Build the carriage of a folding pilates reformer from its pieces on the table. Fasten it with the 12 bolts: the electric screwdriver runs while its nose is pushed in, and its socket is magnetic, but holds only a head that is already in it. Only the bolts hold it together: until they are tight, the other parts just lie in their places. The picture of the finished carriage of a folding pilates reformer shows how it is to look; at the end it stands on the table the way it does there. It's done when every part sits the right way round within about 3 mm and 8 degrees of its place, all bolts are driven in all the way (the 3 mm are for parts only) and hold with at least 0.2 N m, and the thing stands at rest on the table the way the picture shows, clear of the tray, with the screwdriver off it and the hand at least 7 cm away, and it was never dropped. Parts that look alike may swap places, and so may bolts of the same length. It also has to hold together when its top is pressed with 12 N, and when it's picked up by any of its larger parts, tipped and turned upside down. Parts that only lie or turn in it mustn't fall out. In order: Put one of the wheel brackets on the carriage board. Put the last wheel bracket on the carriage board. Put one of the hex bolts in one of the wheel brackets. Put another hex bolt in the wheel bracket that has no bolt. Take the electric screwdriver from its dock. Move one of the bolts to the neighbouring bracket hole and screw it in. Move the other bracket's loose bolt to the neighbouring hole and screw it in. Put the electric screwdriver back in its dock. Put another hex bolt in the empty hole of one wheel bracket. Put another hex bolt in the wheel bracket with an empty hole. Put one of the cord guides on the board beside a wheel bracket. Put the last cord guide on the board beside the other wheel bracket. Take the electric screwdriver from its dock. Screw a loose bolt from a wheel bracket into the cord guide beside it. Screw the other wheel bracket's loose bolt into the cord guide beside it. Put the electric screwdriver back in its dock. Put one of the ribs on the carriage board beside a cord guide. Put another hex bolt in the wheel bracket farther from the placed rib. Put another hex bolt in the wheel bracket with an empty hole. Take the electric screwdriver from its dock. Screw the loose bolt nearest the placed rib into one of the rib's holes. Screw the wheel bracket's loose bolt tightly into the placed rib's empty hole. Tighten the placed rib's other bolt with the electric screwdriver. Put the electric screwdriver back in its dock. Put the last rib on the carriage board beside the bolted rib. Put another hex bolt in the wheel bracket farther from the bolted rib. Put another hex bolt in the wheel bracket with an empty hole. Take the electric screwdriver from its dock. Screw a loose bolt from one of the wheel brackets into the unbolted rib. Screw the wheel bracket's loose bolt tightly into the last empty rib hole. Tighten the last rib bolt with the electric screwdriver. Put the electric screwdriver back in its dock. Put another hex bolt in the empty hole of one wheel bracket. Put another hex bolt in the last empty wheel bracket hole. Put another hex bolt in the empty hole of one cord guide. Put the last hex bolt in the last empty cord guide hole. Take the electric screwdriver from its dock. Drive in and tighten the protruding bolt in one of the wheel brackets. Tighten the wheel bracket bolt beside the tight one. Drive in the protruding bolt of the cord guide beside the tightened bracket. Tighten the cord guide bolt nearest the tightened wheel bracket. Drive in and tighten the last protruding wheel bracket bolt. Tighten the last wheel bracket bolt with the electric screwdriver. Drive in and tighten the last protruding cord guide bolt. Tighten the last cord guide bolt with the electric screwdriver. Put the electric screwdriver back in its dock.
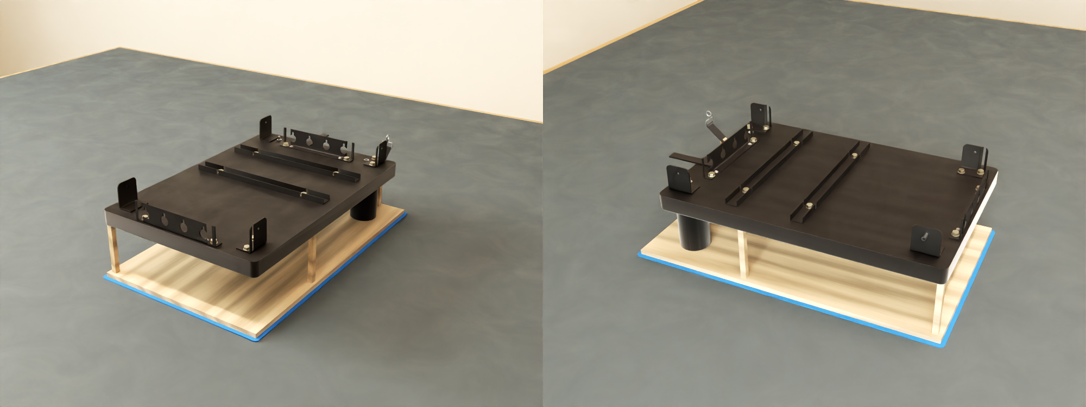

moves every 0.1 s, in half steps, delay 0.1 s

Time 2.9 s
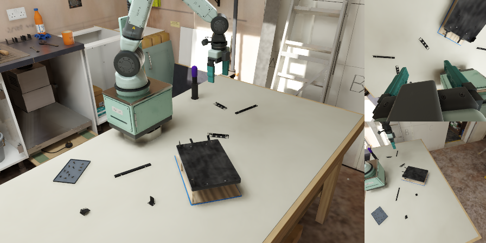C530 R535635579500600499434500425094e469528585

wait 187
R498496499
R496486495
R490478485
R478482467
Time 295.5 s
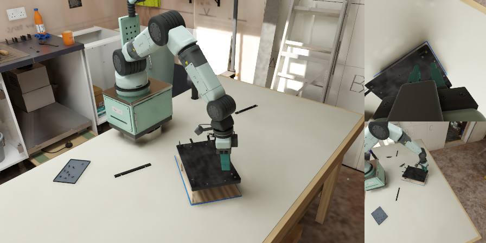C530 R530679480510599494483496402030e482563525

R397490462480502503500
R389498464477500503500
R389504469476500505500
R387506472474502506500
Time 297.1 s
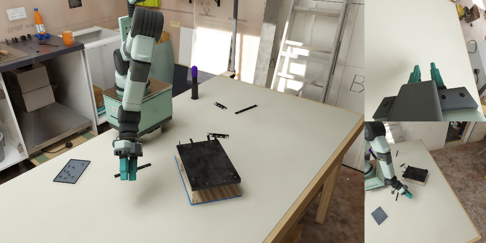C530 R442682468500567426424452456028e462563515

R436504516482558435500
R439504518481556432500
R442504520481554432500
R442506520483552428500
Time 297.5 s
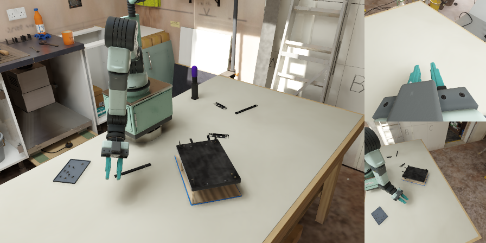C530 R428683472498558418400493497028e440569508

R445506519484550427500
R446506522484548427500
R449506524485546425500
R451506525486544423500
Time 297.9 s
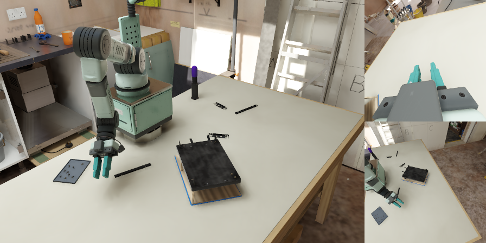C530 R417684476497551414416546529028e416575508

R451504525485544425500
R450506527486542423500
R454508529486540420500
R453508531486540420500
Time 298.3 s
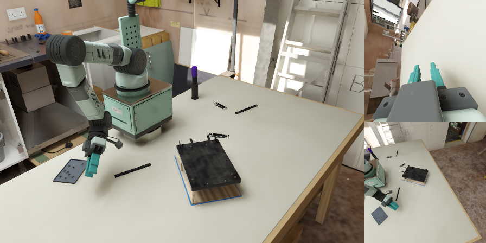C530 R407685482497544410465583542028e392581516

R452510532488540420500
R453510533490536421500
R453510538494536418500
R454512540495536416500
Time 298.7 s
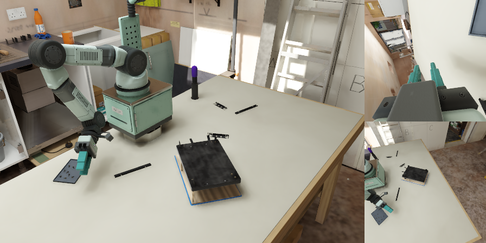C530 R397687489496541409528588538028e372587532

R453514542495538416500
R451516546495538419500
R449518549495536419500e446518598
R449522554494536418500
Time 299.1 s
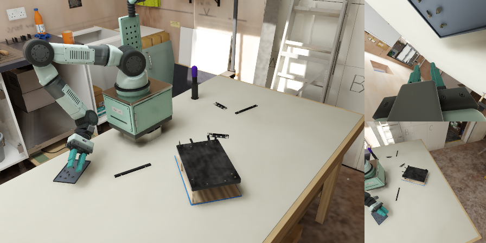C530 R388690497496541409576561524028e358591552

R449530556495536419500
R458538550497532429500
R469544538497524445500
R484542523497516464500
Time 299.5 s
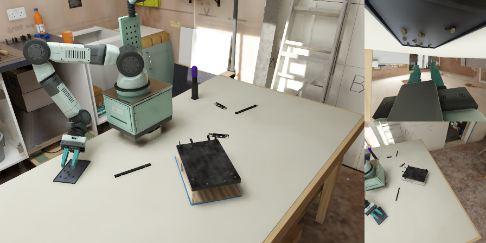C530 R378696507496541409599513502028e350598570

R494534510499508481500
R499522502
hold
R500502500500500500500
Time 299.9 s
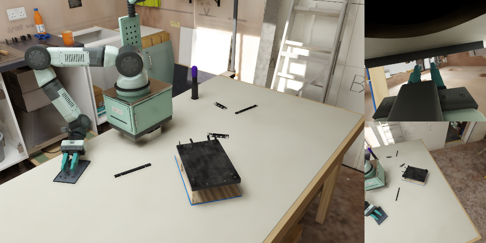C530 R377703509497540409600500496028e349603573

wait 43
R500500500500500500484
R500504500
R498508499
R498510499
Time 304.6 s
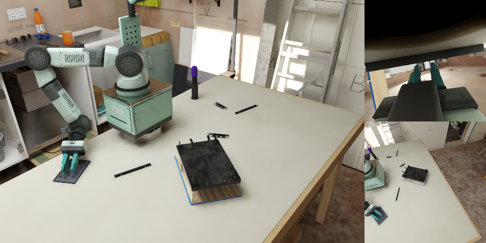C530 R377703509497540409600500496018e349604573

R500508500
R502508501
R500506500
R500506500
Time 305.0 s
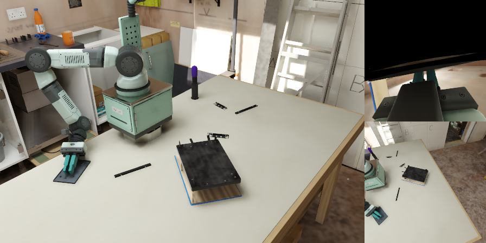C530 R377705509497540409600500496012e349606573

R500504500
hold
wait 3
R500502500
hold
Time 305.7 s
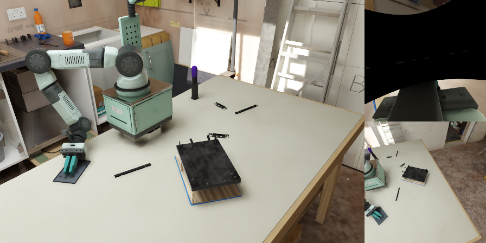C530 R377706509497540409600500496012e349607573

R500500500e498504515
hold
hold
hold
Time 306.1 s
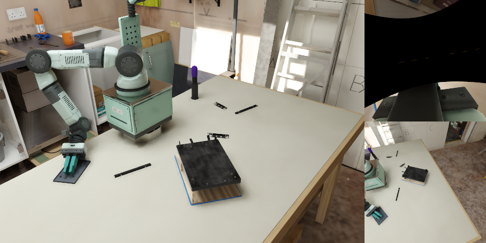C530 R377706509497540409600500496012e348607574

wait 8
R500500500500500500488
hold
hold
hold
hold
hold
hold
hold
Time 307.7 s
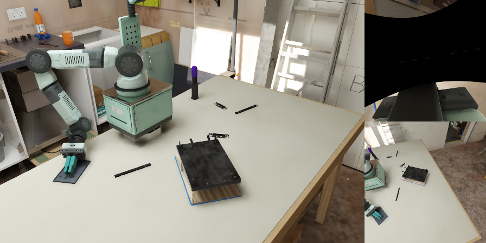C530 R377706509497540409600500496006e348607574

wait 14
R500490500
R501470498502498504500
R504448489505494512500
R512432470509488524500
R526430450512480535500
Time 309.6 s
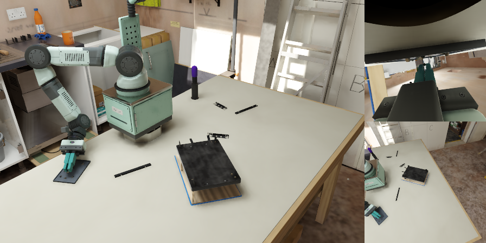C530 R377698507497542409600506499006e351595571

R541434431517474542500
R555448423519472548500
R566454420520468553500
R572464426520462553500
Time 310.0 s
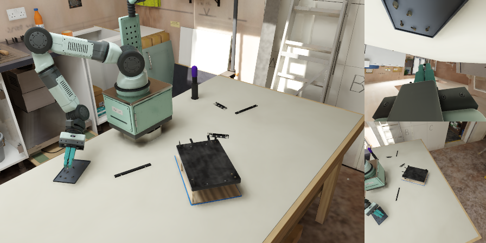C530 R387686493498552415591536520006e366575549

R581468431524456555500
R586472438525452558500
R594472443525448558500
R598476450525444558500
